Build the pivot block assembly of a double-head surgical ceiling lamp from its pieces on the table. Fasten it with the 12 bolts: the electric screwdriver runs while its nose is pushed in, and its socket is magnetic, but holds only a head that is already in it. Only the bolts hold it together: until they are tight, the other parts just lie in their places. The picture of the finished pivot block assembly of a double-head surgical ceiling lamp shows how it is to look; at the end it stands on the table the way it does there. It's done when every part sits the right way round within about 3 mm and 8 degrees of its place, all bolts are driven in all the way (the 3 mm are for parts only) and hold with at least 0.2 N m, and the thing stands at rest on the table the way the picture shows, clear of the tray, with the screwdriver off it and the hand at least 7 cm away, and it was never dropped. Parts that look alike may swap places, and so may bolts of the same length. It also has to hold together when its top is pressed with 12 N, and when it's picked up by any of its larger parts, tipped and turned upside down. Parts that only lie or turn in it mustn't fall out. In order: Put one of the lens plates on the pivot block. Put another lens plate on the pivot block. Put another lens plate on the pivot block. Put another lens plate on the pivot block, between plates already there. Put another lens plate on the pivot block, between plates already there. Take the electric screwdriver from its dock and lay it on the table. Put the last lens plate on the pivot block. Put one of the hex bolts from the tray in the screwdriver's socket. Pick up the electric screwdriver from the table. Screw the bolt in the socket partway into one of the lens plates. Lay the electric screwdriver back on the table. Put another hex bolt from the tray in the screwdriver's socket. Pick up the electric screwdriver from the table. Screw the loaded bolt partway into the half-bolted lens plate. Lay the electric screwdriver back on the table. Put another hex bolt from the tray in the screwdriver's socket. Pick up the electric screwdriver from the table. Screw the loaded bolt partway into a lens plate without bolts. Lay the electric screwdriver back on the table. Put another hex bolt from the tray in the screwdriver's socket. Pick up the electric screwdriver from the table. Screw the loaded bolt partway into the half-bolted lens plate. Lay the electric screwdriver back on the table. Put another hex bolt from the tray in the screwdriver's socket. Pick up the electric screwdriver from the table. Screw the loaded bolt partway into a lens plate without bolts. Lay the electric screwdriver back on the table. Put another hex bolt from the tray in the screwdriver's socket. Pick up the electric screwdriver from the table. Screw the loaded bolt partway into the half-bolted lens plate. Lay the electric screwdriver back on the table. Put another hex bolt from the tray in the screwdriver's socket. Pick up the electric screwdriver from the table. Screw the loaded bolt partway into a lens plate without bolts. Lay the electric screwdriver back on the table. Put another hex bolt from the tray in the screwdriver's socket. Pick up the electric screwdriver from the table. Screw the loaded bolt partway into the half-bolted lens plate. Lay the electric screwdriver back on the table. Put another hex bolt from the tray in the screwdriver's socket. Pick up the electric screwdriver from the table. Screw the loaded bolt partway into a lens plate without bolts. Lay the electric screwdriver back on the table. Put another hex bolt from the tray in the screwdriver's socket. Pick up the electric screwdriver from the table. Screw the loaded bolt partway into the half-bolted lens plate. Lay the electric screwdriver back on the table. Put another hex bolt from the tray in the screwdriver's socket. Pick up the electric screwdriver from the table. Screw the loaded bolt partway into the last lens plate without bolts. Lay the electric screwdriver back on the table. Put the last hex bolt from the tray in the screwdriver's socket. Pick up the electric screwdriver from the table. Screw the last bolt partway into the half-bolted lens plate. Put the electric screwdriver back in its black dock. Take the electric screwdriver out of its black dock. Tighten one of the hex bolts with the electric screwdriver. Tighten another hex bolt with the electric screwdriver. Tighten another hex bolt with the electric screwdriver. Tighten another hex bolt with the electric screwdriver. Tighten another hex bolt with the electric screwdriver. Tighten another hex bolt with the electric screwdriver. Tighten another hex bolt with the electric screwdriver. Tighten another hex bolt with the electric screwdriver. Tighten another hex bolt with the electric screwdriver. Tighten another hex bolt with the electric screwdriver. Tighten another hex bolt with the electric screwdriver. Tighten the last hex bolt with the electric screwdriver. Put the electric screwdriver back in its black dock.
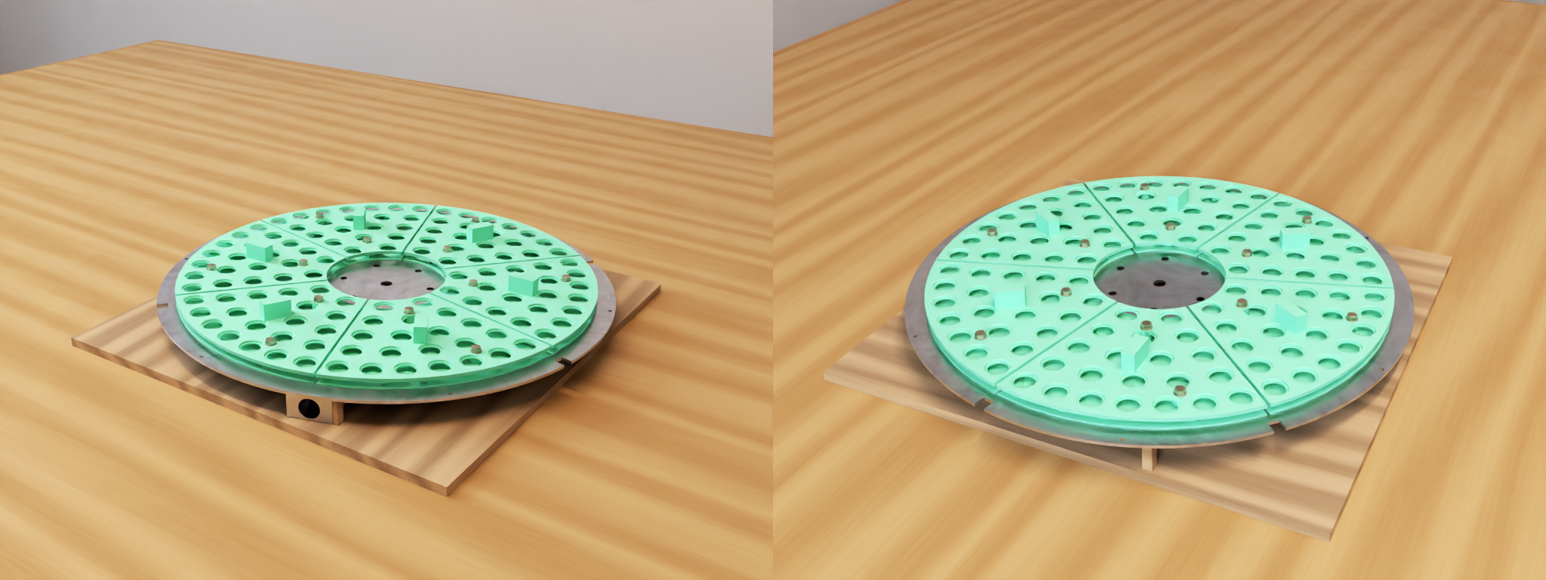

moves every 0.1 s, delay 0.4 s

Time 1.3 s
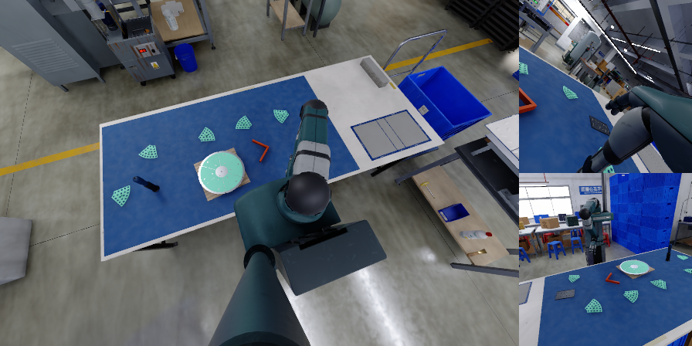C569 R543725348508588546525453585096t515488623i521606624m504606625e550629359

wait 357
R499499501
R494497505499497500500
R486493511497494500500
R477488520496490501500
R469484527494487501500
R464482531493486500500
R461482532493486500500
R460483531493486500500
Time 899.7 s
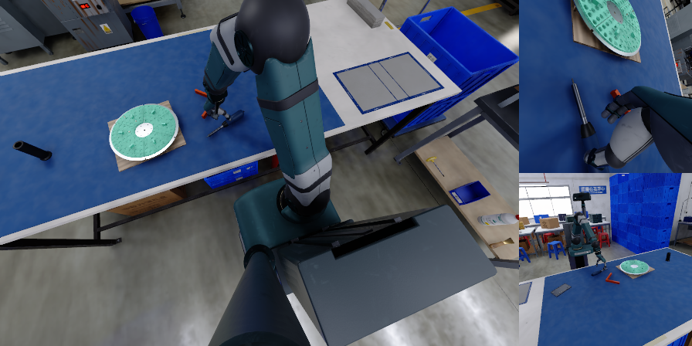C569 R459656379533594506416526548057t515511624i521583625m504583625e504537314

R505500503501507505500
hold
hold
R500501500500500500500
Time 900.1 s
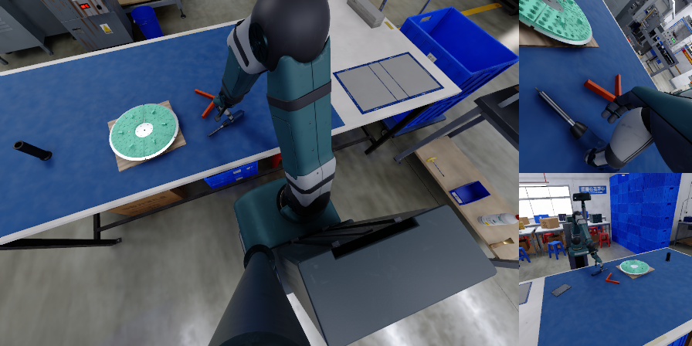C569 R463656382509600504437503577057t515511624i521583625m504583625e509534312

hold
hold
hold
hold
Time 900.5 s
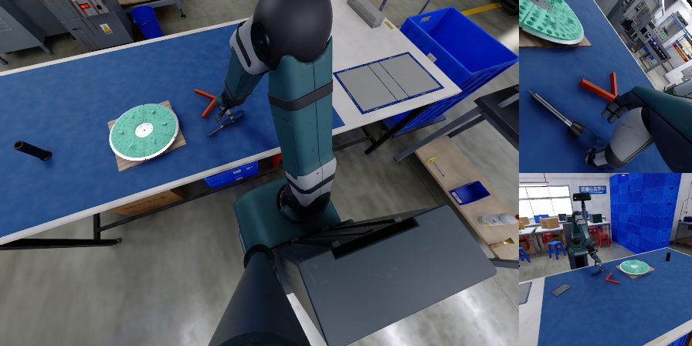C569 R464656382506600504440500580057t515511624i521583625m504583625e510534312

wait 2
R500506500
R499515501501499500500
R499521501
R499521501500499499500
R500517500
R500514500
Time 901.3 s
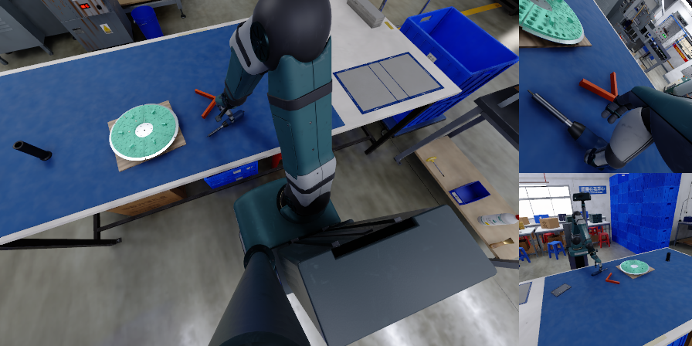C569 R464657382506600504440500580057t515511624i521583625m504583625e509535313

R500509500
hold
R500501500
Rt500504500i500497500m500498500
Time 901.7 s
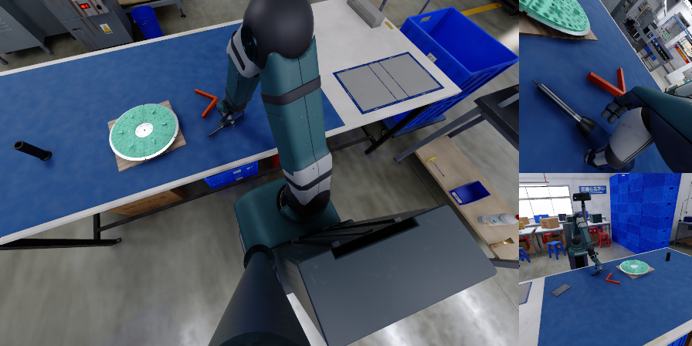C569 R464666382507600505439501579057t515511624i521583625m504583625e506538318

Rt500507500i500494500m500495500
hold
Rt500505500i500495500m500495500
Rt500503500i500496500m500496500
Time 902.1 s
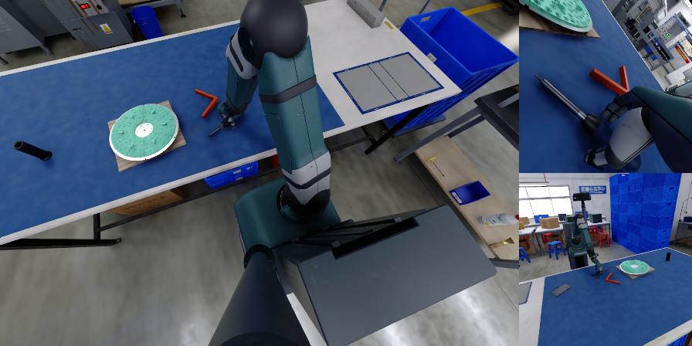C569 R464668382507600505439501579057t515511624i521583625m504583625e505540320

Rt501500500i500500501m500500501
Rt501508499i500495500m500498500
Rt501519496i500488498m500494499
Rt502524494i500484496m500491497
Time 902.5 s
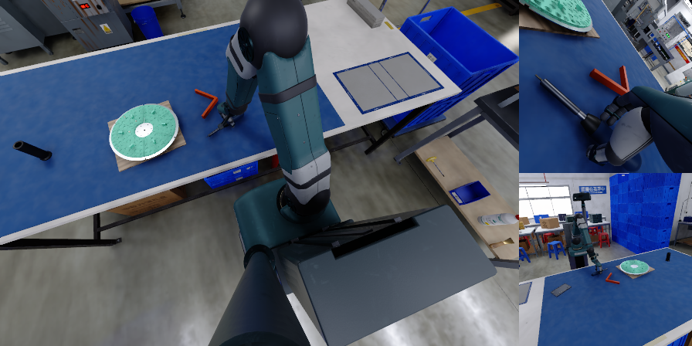C569 R464668382507600505439501579045t515517624i521577625m504578625e505540320

Rt501521495i500486497m500491498
Rt502520493i499484495m500493498
R500499500m500494499
Rt502522492i499481494m500492498
Rm500491498
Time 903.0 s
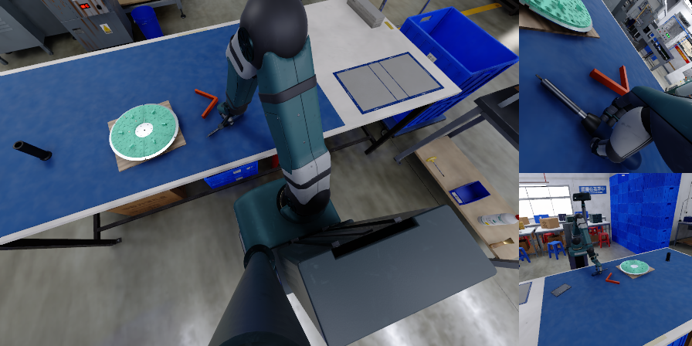C569 R464668382507600505439501579027t516529622i521569625m504572624e505540320

Rt502522492i500480494
Rt502523492
hold
hold
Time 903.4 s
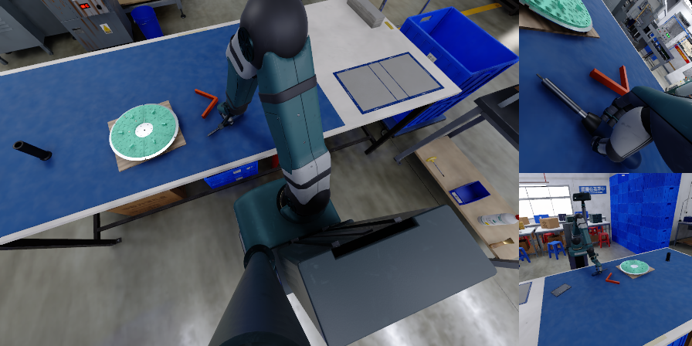C569 R464668382507600505439501579024t516530623i521569625m504570624e505540320

hold
hold
hold
hold
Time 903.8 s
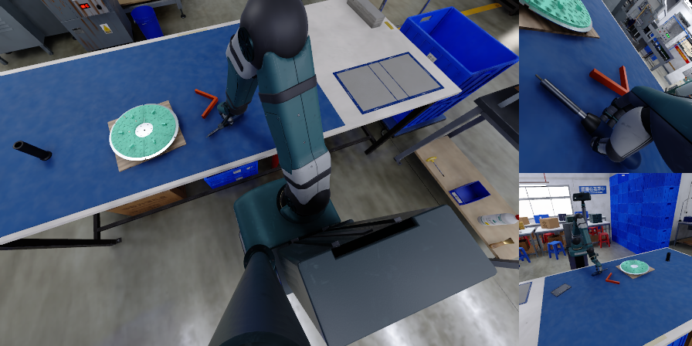C569 R464668382507600505439501579024t516529623i522568625m504569624e505540320

R500495500
R500487500
R498478500501499500500t503524491
R496471500501498500500
R491469502503496500500
R483470503505493499500
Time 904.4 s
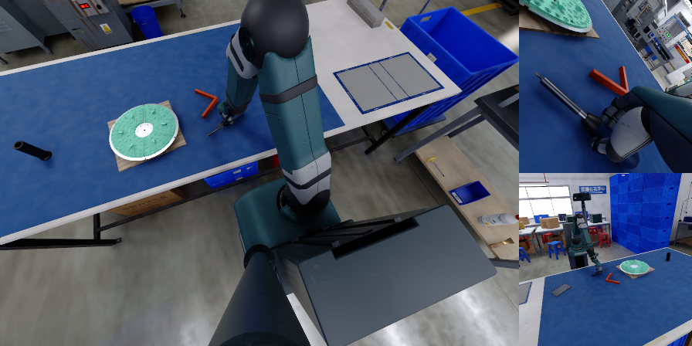C569 R464667382507600505439501579024t515529623i522568625m504569624e505539320

R473473503506489499500
R465476503508487498500
R462479503509485498500
R461481501510485499500
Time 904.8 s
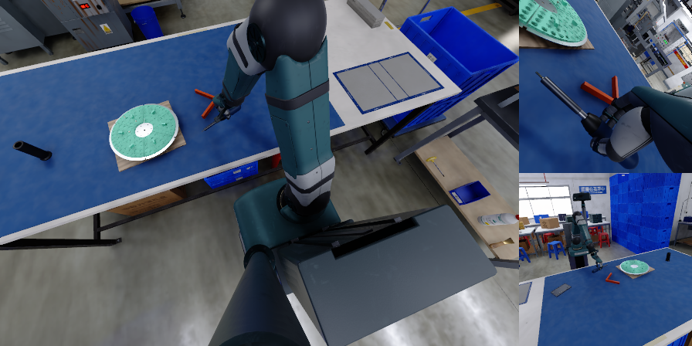C569 R461655383507599508435498576024t515529623i522568625m504569625e508535313

R461483499511485499500
R461483498512485499500
R461485497513485499500
R461486496514485499500
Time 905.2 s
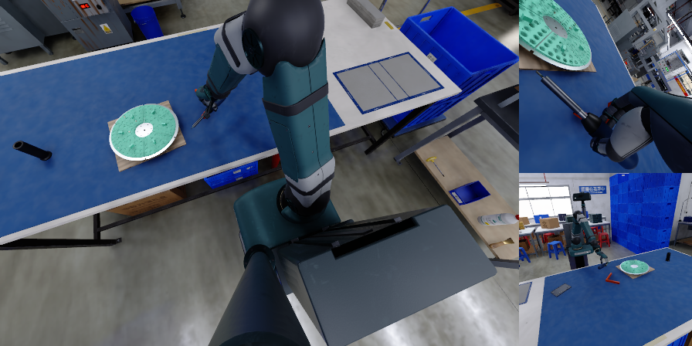C569 R447646385507598521422492562024t516529623i522568625m504569624e507534309

R462487495515485499500
R463488494515485499500
R463488494516485499500
R463489493516486499500
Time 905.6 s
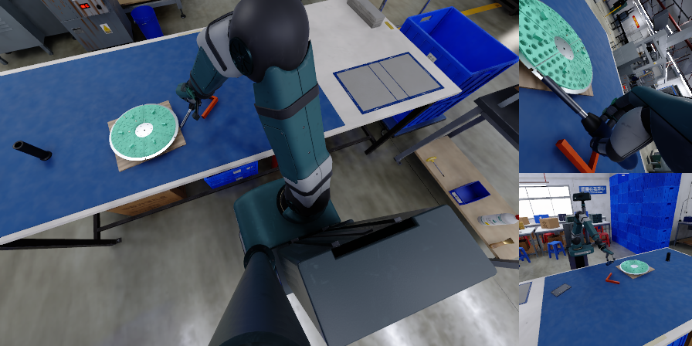C569 R430639386502592539410485541024t516529623i522568625m504569624e502535308

R464489491516487500500
R464489490516487500500
R465489489517487500500
R465491489517488500500
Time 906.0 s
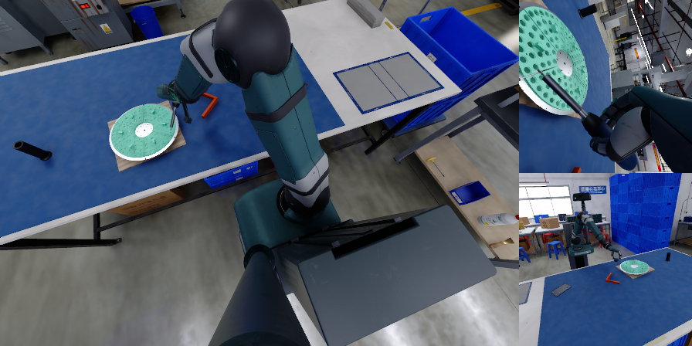C569 R414634385494581558403481516024t516529623i522568625m504569624e497537308

R465492488517489500500
R465492487517489501500
R465492486517490501500
R465493485516490501500
